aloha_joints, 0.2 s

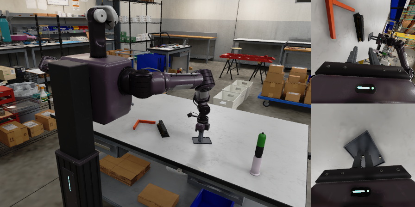R joints 90 36 -129 67 -54 14 -149, 559 -321 15, 0 0 -100, 100 7 0, 10. L joints 77 82 -109 123 -12 13 -30, 436 137 170, 37 -78 -50, 22 -45 86, 32. Torso joints 727. Base. Camera -654 -758 719, 79 51 -35, 55 -84 2
[1.342, 1.428, -1.900, 2.151, -0.202, 0.227, -0.525, 0.29, 1.575, 0.633, -2.245, 1.166, -0.938, 0.251, -2.601, 0.09, 0.727, 0.000, 0.000, 0.000]

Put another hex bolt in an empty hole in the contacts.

[1.343, 1.429, -1.899, 2.153, -0.202, 0.226, -0.525, 0.29, 1.574, 0.633, -2.245, 1.164, -0.937, 0.251, -2.602, 0.00, 0.727, 0.000, 0.000, 0.000]
